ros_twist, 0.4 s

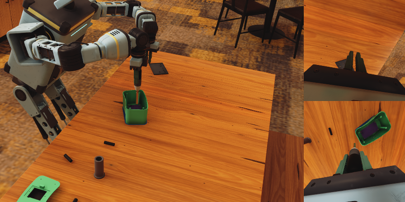R 545 -170 1051, 1 0 -100, -11 99 0, 34. L 449 281 912, 0 0 -100, -100 -1 0, 9. Base. Camera 1042 -1597 1923, -24 80 -55, 95 32 6

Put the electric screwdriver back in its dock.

right_twist: {linear: {x: -0.016, y: -0.221, z: 0.003}, angular: {x: -0.01, y: 0.01, z: -0.47}}
right_gripper: {position: 0.000}
left_twist: {linear: {x: 0.000, y: 0.000, z: 0.000}, angular: {x: 0.00, y: 0.00, z: 0.00}}
left_gripper: {position: 0.009}
cmd_vel: {linear: {x: 0.000, y: 0.000}, angular: {z: 0.000}}
